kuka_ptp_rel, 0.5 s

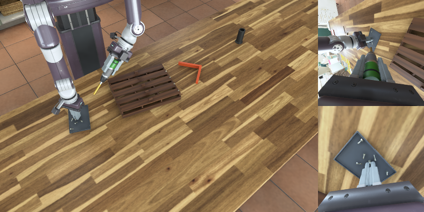R joints 7 70 47 57 3 6 -141, 399 -231 16, 0 1 -100, -76 -65 -1, 3. L joints -12 26 80 60 94 42 -80, 392 -34 211, 10 -70 -71, 9 71 -70, 33. Torso joints 892. Base. Camera 1247 -292 1022, -54 33 -77, 51 86 1

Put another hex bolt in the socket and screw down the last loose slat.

R: PTP_REL {A1 0.24, A2 0.38, A3 -0.23, A4 -0.37, A5 -0.07, A6 0.21, A7 -0.17}
R: GRIP(6.4)
L: GRIP(1.4)
